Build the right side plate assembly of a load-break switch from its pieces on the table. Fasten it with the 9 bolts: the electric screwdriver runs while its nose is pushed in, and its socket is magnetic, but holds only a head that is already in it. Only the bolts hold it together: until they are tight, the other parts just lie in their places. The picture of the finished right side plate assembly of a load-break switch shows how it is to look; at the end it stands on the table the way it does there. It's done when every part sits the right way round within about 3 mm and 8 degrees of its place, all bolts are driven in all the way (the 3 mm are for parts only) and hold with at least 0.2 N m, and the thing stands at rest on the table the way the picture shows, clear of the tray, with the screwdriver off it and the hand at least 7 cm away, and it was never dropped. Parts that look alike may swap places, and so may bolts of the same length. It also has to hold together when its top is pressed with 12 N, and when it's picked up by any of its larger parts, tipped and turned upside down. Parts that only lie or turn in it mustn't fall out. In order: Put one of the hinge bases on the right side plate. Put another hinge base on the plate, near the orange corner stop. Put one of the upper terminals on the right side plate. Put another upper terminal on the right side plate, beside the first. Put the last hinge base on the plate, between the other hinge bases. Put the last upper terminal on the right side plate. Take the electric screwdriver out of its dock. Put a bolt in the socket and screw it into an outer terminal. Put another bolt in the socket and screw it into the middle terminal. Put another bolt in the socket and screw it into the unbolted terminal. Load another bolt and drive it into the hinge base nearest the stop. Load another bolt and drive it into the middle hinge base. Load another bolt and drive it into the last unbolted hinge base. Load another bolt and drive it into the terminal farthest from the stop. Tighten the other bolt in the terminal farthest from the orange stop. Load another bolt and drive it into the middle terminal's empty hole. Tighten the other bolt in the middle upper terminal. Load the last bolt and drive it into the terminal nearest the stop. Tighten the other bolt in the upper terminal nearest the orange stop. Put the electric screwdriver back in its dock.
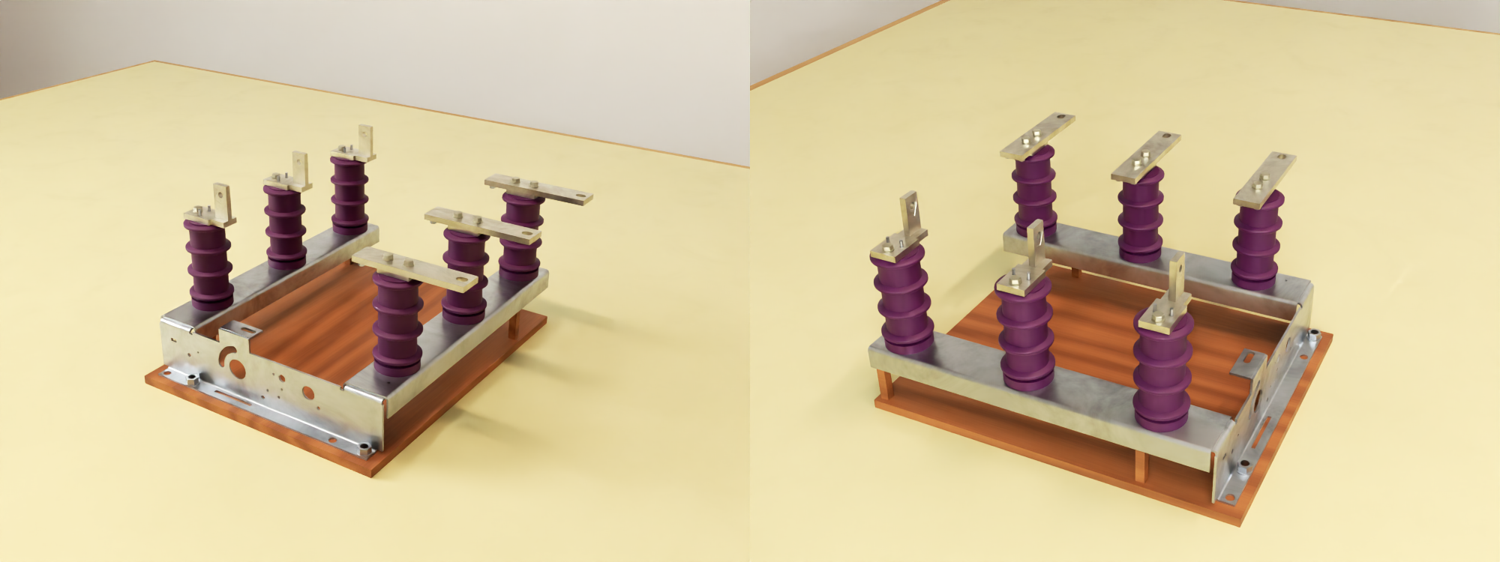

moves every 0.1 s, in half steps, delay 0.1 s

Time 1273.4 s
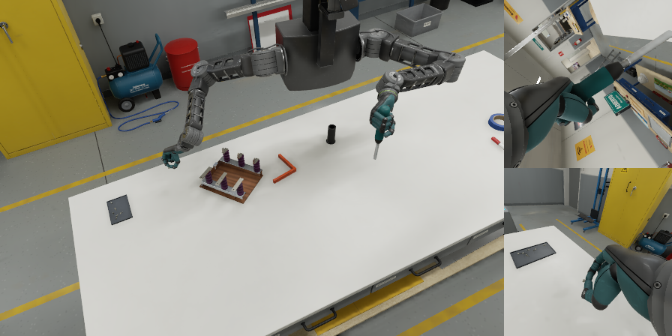C546 R377805554477592468419500559000t518539606i520551608m506544566r490542559e421740642 L592703479533506406594495533000t536438603i520465571m505466571r491469565e672713581

R510498481 B500500492
R509500479500496500500 B500500492
R509500477500496500500 B500500491
R510500475500496500500 B500500490
R512500474498496500500 Lr498489490 B501500489
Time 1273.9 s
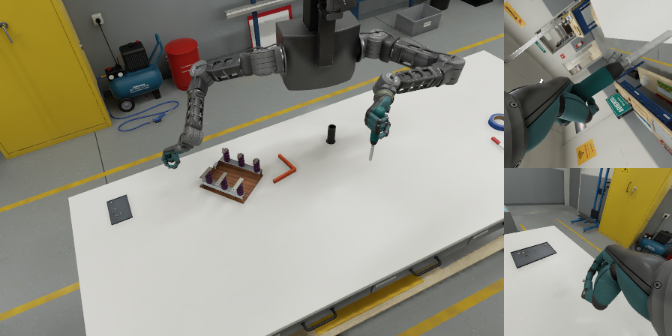C546 R377805554477592468419500559000t518539606i520551608m506544566r490542559e420739642 L587703477530506405595495530000t536438603i520465571m506466571r491469565e671713577

R512500474500496500500 Lm500490485 B501500488
R515500469500494500500 B500500488
R517500467500494500500 B500500487
R515500468500494500500 B501500486
R516500465500494498500e494504475 B501501485
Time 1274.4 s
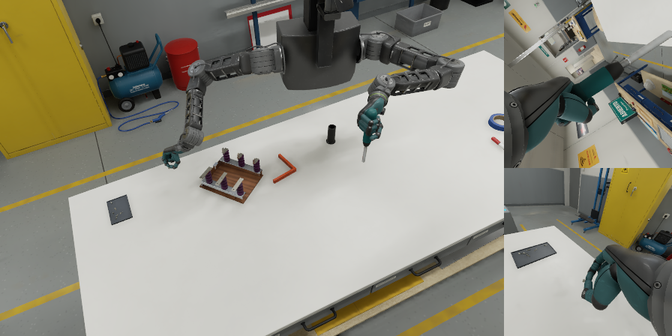C546 R377805554476592468419499559000t518539606i520551608m506544566r490542559e418739642 L580703475526506404597495525000t536438603i520465571m506466571r491469565e668713571

R518498463500494498500 B500501485
R520502464500494500500 Lm499490485 B500500484
R517500461500494500500 B501500484
R517498459500492500500 Lr499489491 B501500483
R521498458500492500500 B501500482
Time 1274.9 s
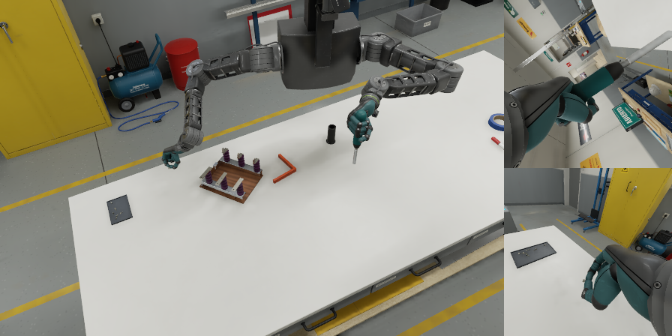C546 R377804553477592468419500559000t518539606i520551608m506544566r490542559e416738641 L570703474520506402598495520000t536438603i520465571m505466571r491469565e664713564

R521500458500492500500 B501500481
R520498456500492500500e483472457 B501501481
R522498454500492500500e479458449 Lm500490485 B500501481
R522500455500492500500t501502499e478454446 B501500480
R520500454500492500500e482456445 B501500479
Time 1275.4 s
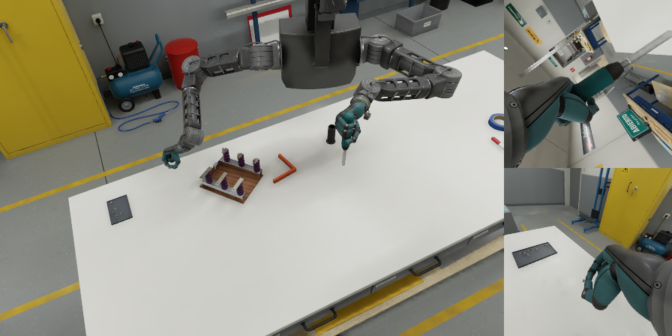C546 R378804554477592468419500558000t518539606i520551608m506544566r490542559e412731640 L559703472513506401599495512000t536438603i520465571m505466571r491469565e660713556

R521498450500492500500 Lr500489490 B501500479
R526500448500492498500 B501500479
R524500449500490498500 Lm501490485 B500501478
R524500449500490500500 B500501478
R526502448500492500500 B501500478
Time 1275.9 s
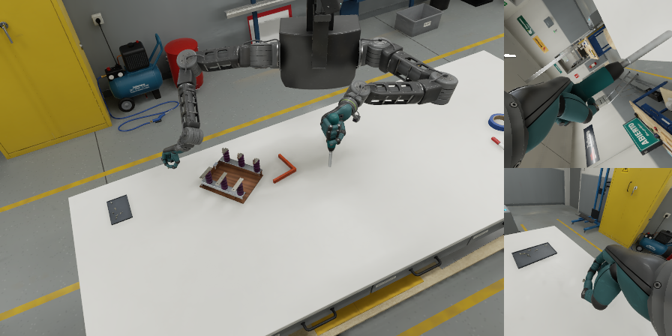C546 R377804554477592468419500558000t518539606i520551608m506544566r490542559e408721635 L546703472504506400600495504000t536438603i520465571m506466571r491469564e653713547

R526500446500492500500 Lr499489491 B501500477
R525498444500490500500 B501501476
R528500446500490500500 B501501476
R527500444500490500500 Li501491485m500490485 B501500476
R525496442500490500500 B501500476
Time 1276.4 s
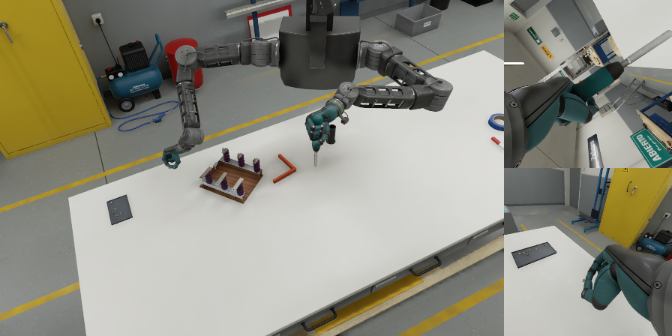C546 R378805554476592468419500558000t518539606i520551608m506544566r490542559e408713630 L532703472496506400600495495000t536438603i520465571m506466571r491469565e645713538

R525498444500490498500 B501501476
R527502444500490498500 Lr498489491 B501501475
R529500441500490500500e510484440 B501501475
R527498442500490500500 B501501475
R527498442500490500500 B501501475
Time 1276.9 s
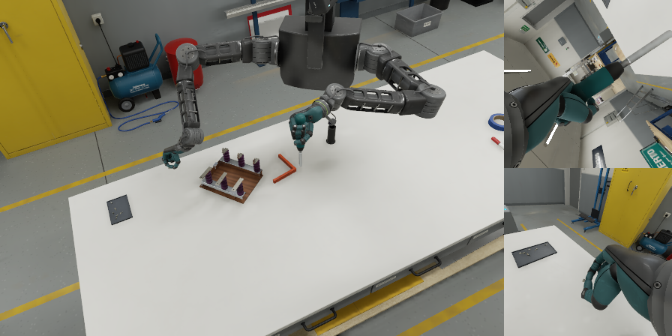C546 R378804553477592468419500558000t518539606i520551608m506544566r490542559e409709627 L517703474486506401599495486000t536438603i519465571m506466571r491469565e636713529

R527500442500490500500 Lm499490485 B501500475
R528500439500490500500 B501500475
R526498440500490500500 B500501475
R527500444500490500500e514494449 B500501475
R529502441500490500500 B501501475
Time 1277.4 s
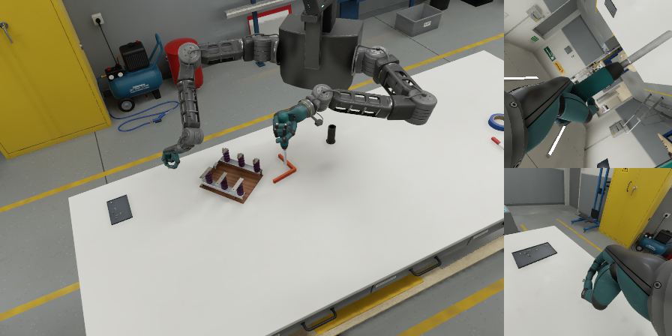C546 R378804553477592468419500559000t518539606i520551608m506544566r490542559e412708627 L502703478477506403597495477000t536438603i519465571m505466571r491469565e626713521

R524498440500490500500 Lm500490485r500489490 B501501475
R526498440500490500500 B501501475
R529500441500490500500 B501501475
R527500444500490500500 Li502491486 B501501475
R525498442500490500500e514500455 B501501475
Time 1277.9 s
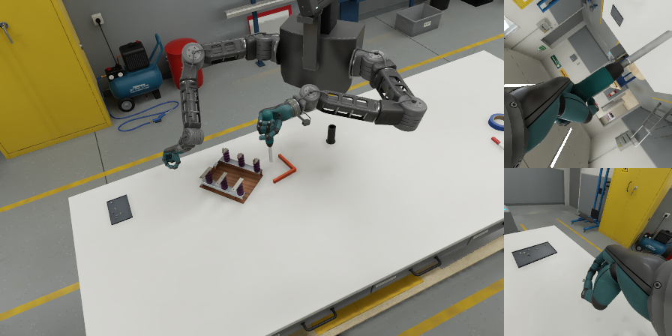C546 R378804553477592468419500559000t518539606i520551608m506544566r490542559e415708626 L488703483468506406594495467000t536438603i519465571m505466571r491469565e615714514

R525500444500490500500 Lm501490485 B501501475
R527502442498490500500 Lr499489491 B500501476
R525502444500490500500 B500501476
R528498446500490500500e517502459 B501500476
R523498445500490500500 B501500476
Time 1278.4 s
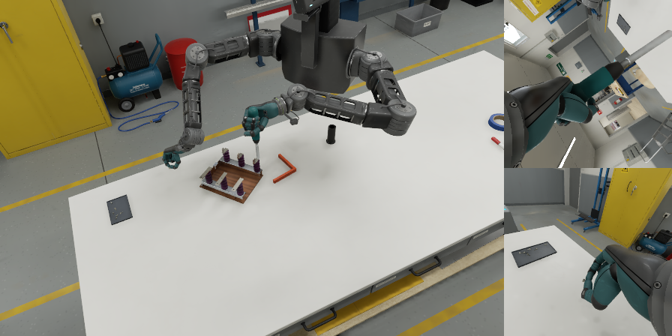C546 R378805554477592468419500559000t518539606i520551608m506544566r490542559e418709627 L475703489459507409591495459000t536438603i520465571m506466571r491469565e605713508

R522496445500490500500 Lm500490485 B500501477
R526500448500490500500 B500501477
R526504448500490500500 B501501478
R520498448498492500500e516504463 B501501478
R520498448498492500500 Lr498489491 B500501479
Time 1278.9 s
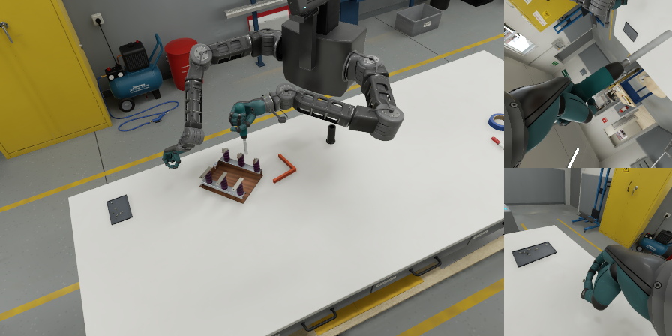C546 R378804553477592468419500558000t518539606i520551608m506544566r490542559e422711628 L463703496451506413587495451000t536438603i520465571m506466571r491469565e593714503

R525500451500492500500 Li501491485 B500501479
R523502453500492500500 B501501479
R519498452500492500500 Lm499490485 B501501480
R519498452500492500500 B500501480
R522502455500492500500e517504467 B500500481
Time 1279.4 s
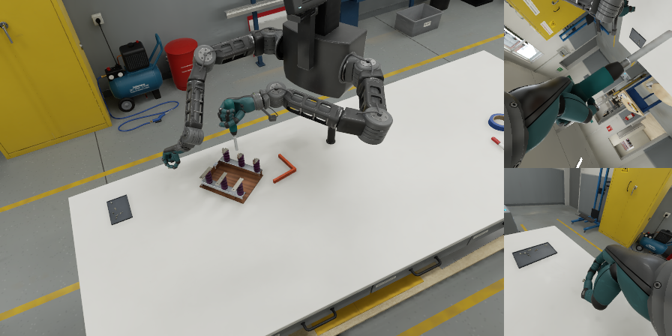C546 R378804553477592468419500559000t518539606i520551608m506544566r490542559e426713629 L453703503444506417583495444000t536438603i519465571m505466571r491469565e583714500

R521502458500492500500 B500500482
R516496457500492500500 Lm500490485 B500501482
R517498461500494500500 B501501482
R517500461500494500500 Lr499490490 B501501483
R515500461500494500500 B500501484
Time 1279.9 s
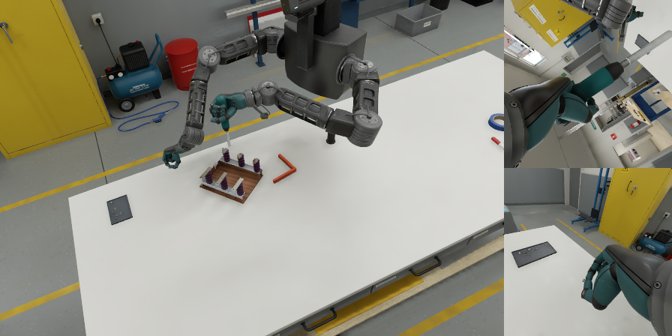C546 R378804554477592468419500559000t518539606i520551608m506544566r490542559e430715630 L444703510439506421579495439000t536438603i519465571m505466571r491469565e574714498

R518502463500494500500 B500500485
R517500467500494500500e515502476 Lr500489491 B500500486
R511498469499494502500 Lm501490485 B500500486
R513500468498494500500 B500501486
R513504470500494500500 B500501487
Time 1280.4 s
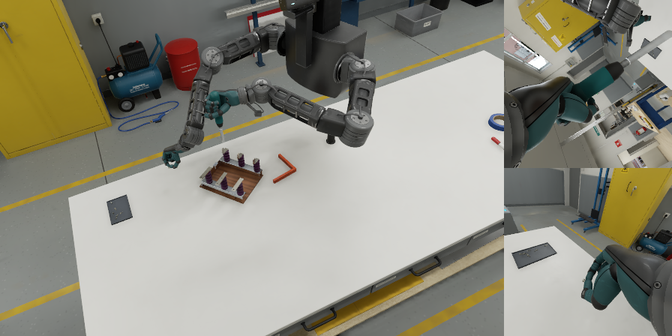C546 R378804554476592468419500559000t518539606i520551608m506544566r490542559e434716630 L438703516434506425575495434000t536438603i519465571m506466571r491469565e567713497

R514500472500496500500 B501500488
R510498473500496500500 B500500489
R506496476500496500500 B499501490
R513502478500496500500 Lm500490485 B500501491
R511500477500496500500 B501500491
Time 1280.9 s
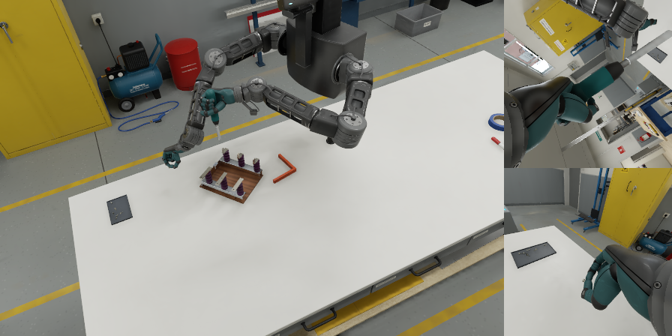C546 R378804554477592468419500559000t518539606i520551608m506544566r490542559e437719630 L434703521431506428572495431000t536438603i519465571m506466571r491469565e561713496

R505498478500496500500 B500500492
R504500484 Lr499489491 B500500493
R509502487500498500500 Li502491485 B500500494
R504498484 B500500494
R503498489500498500500 B500500495
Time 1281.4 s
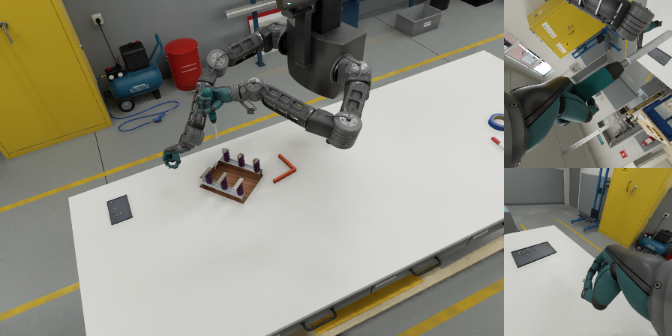C546 R378804554477592468419500559000t518539606i520551608m506544566r490542559e439720630 L431703524429506430570495429000t536438603i520465571m506466571r491469565e557713496

R502500491500498500500 B500500496
R504500493 Lr498490490 B500500497
Lm499490485
R501500496 B500501499
Lr499489491
